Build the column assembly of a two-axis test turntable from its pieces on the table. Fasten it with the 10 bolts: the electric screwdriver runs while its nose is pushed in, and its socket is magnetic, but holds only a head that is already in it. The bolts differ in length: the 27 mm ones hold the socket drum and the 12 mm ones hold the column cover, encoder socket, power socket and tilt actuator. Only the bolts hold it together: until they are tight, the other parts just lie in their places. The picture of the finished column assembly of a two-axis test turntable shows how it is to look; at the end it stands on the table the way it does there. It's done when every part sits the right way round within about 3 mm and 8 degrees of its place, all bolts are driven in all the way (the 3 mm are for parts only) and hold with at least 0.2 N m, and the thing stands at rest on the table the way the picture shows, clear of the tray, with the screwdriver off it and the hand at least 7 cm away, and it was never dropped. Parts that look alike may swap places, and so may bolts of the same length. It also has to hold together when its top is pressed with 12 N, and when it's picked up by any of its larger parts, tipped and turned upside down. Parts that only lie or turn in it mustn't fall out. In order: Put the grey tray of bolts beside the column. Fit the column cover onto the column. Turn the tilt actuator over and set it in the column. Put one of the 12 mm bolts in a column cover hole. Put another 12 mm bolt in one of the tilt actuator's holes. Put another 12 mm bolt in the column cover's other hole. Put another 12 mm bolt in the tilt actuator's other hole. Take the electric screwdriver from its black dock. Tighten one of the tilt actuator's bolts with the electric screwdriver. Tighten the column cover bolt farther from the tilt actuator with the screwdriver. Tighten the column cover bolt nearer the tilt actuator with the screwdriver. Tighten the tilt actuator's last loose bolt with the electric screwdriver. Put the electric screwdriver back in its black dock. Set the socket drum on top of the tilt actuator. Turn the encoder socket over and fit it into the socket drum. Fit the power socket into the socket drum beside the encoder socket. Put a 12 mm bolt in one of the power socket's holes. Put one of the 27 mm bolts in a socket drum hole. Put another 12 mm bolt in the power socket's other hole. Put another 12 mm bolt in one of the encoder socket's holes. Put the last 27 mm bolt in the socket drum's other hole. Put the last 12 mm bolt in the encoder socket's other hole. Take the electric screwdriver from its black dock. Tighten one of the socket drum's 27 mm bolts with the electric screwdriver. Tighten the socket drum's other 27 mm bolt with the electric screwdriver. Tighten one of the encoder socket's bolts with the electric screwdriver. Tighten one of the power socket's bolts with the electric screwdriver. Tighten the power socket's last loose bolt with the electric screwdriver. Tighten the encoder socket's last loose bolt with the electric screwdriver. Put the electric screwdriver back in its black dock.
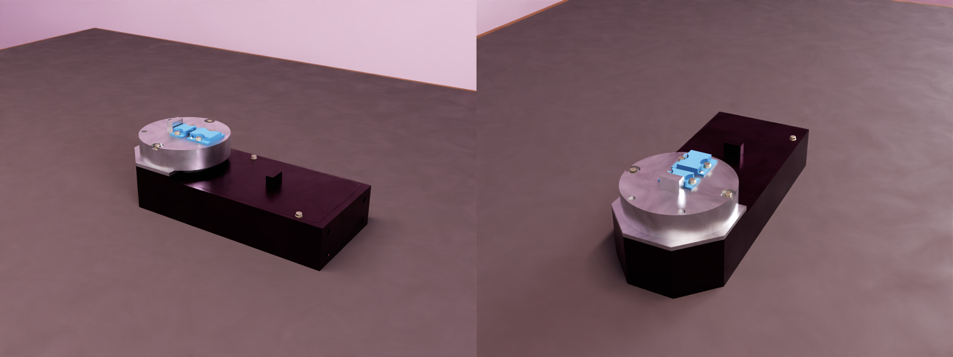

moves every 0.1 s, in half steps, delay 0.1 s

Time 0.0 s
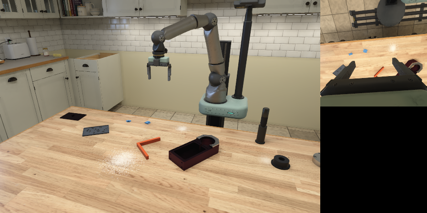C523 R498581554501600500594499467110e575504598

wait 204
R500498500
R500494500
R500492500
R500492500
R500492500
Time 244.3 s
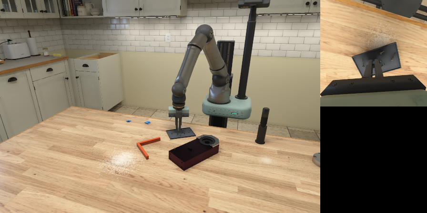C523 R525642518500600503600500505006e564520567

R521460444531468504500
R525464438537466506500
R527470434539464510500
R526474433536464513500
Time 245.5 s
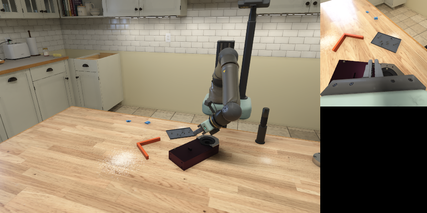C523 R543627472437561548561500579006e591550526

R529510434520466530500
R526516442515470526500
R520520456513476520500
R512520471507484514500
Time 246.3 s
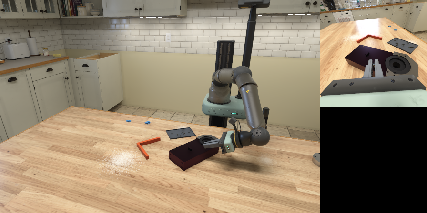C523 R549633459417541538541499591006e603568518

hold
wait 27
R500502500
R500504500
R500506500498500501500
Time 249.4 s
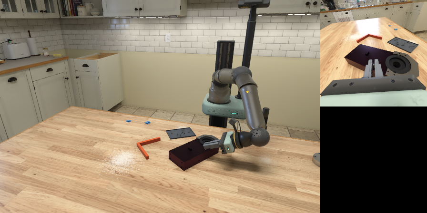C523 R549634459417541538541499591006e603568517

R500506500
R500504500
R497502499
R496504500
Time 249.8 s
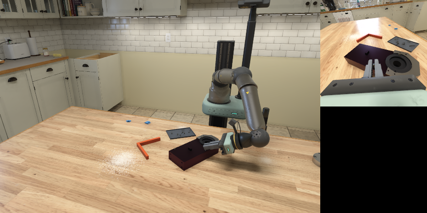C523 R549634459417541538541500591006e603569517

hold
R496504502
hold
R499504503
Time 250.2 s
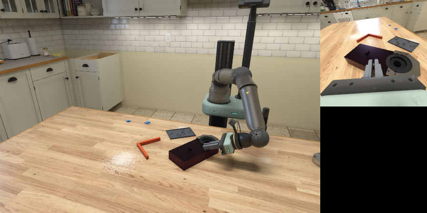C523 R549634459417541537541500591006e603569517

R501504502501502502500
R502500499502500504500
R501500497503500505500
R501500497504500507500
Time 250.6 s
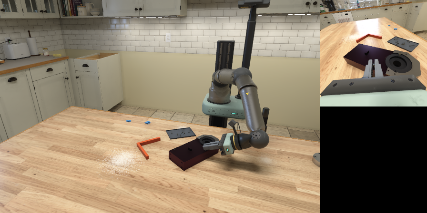C523 R549635459416539538541500591006e604570517

R501502497505500511500
R502500499505500513500
R502502499504500512500
R502502499503500510500
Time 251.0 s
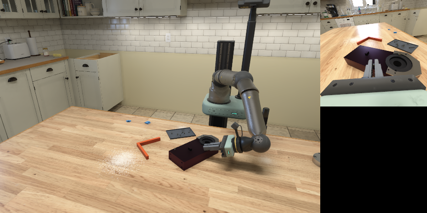C523 R550635459413530540542500591006e606575516

R502502499505500509500
R502502499504500507500
hold
hold
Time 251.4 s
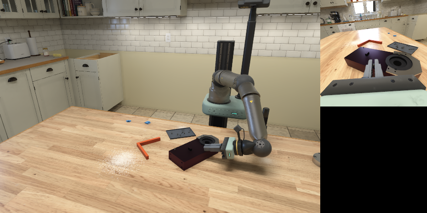C523 R550636459412524541542500591006e607579515

hold
hold
hold
hold
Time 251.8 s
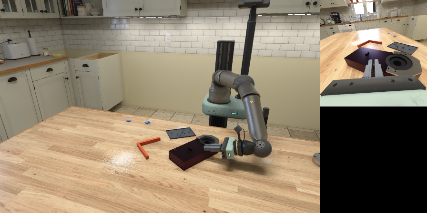C523 R550636459412524541542500591006e607579515

hold
hold
hold
hold
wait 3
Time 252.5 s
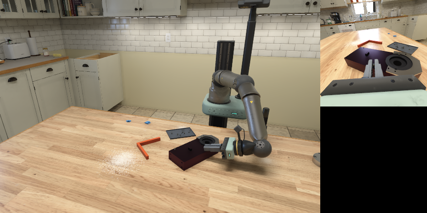C523 R550636459412524541542500591006e607579515

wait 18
R500502500
hold
R499502498500500500514
R499502498500500500506
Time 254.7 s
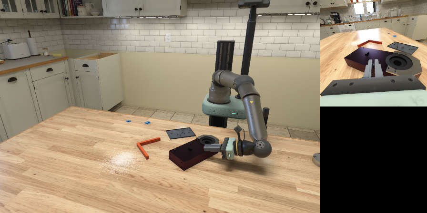C523 R550636459412524541542500591006e607579515

hold
hold
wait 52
R503496501
R504494500
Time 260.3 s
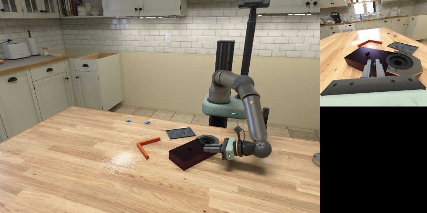C523 R550636459412524540542500591012e607579515

R506488504499500498500
R505484509496500493510
R502482521494502488500
R497482533492504479500
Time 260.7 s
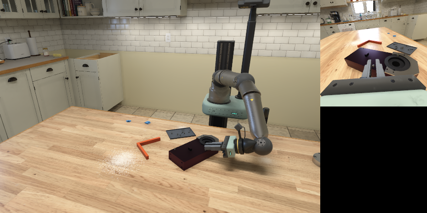C523 R551633461413530540542500591022e607571517

R489484548488506472500
R483490563483508466500
R478498567480508461500
R476500571479508459500
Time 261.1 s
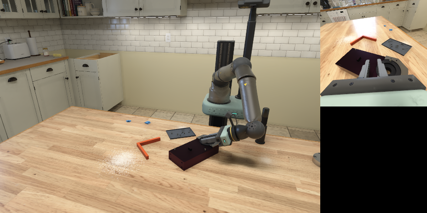C523 R548630472424551539546500589022e599548526

R474504572479508459500
R473508570479508459500
R471512571476510458500
R471512571475510459500
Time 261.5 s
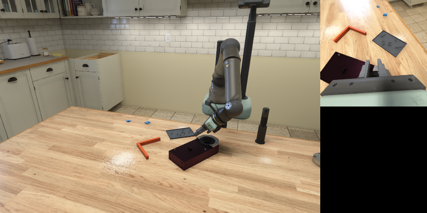C523 R541632490450581531552500585022e586530542

R470516574474508457500
R468522574474508457500
R467528573473510460500
R471534566474510462500
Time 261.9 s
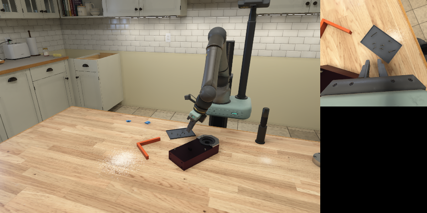C523 R535636505476595517557500582022e572520560

R476536555479506468500
R482538543484504477500
R489532528490504485500
R493524517493502490500
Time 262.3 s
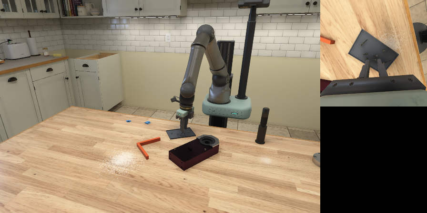C523 R530645516498600502561500579022e561520569

R496516506
R498510501
hold
hold
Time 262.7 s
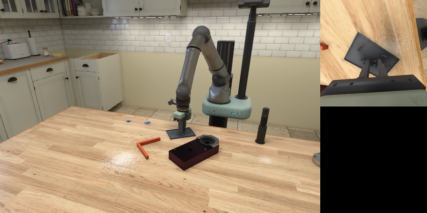C523 R529647517500600501561500579022e559521569

hold
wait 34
R500504500
R500506500
R502506499502498499500
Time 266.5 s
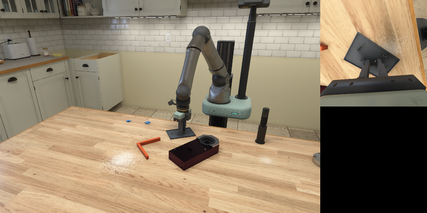C523 R529648517500600501561500579022e558522569

R502506499
R500508500
R500506500
R500504500
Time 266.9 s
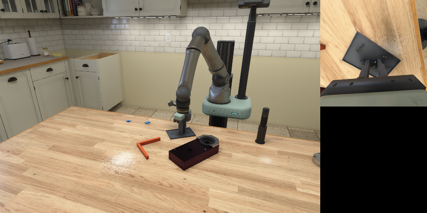C523 R529649517500600501561499579022e558523568

R500502500500500500478
hold
hold
hold
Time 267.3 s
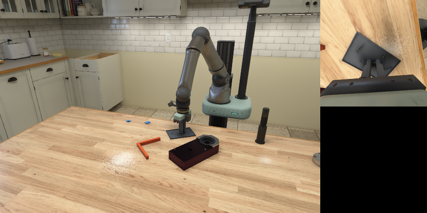C523 R529649517500600501561499579014e558523568

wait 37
R497498504
R491496509
R484496513500502500500
R484498513500504500500
R490502507
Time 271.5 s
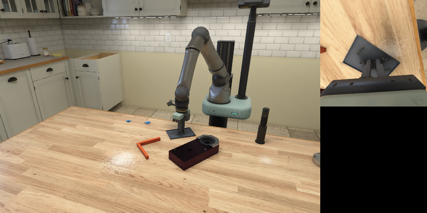C523 R526649520500600501562499578014e557522570

R496504502
hold
hold
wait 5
R500500500500500500514
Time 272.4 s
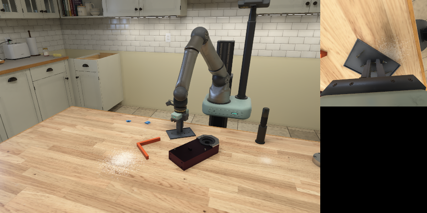C523 R526649520500600501562499578014e557522570

R500500500500500500508
hold
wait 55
R500498500
R502494499500504500500
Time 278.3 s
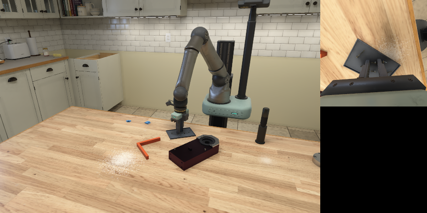C523 R526649520500600501562499578022e557522570

R502490499500510500500
R503488501500514500500
R504490498497520499500
R504492498497528499500
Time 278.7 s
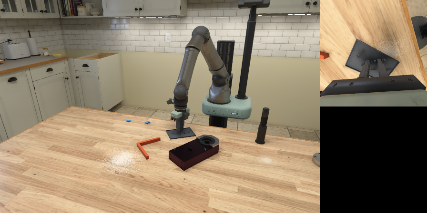C523 R527647519500600500572500569022e558521570

R504494498499534498500
R505494497499538498500
R505494497500540500500
R508494498498542501491
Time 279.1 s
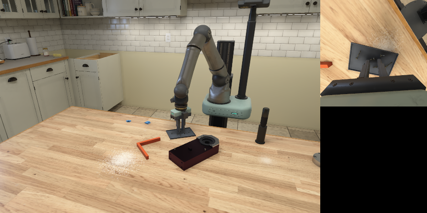C523 R528645519501600500588499548022e561520569

R508496498497544499500
R507496496497546499500
R506496495497548499500
R507494496497550499500
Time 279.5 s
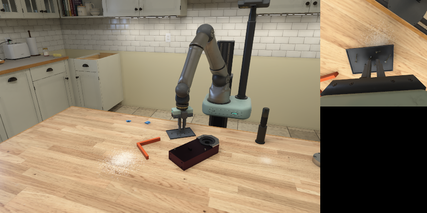C523 R530644518501600497599500514013e565519568

R507496496497552499500
R509496495498552501500
R510498497498552501500
R510498497498552501500
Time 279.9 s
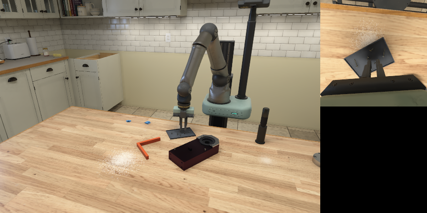C523 R532644518499600495595500469013e570517566

R509498495498550501500
R508500494498548501500
R507506496498540501500
R505512497498530501500
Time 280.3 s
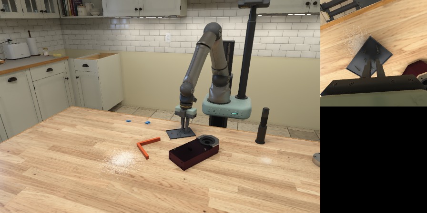C523 R534644517497600495579500439013e574517564

R504514498500520500500
R502514499500512500500
R500510500
R500506500
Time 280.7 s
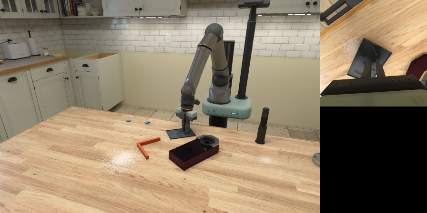C523 R534647517496600495574499432013e574518561

R500504500
hold
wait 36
R500502500
R500506500500502500500
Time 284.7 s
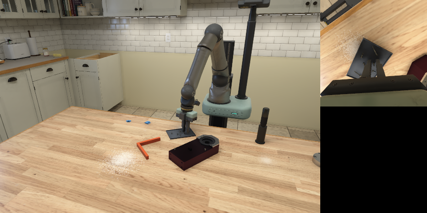C523 R534647517496600495574499433013e574519561

R500508500
R500508500
R500508500
R500506500
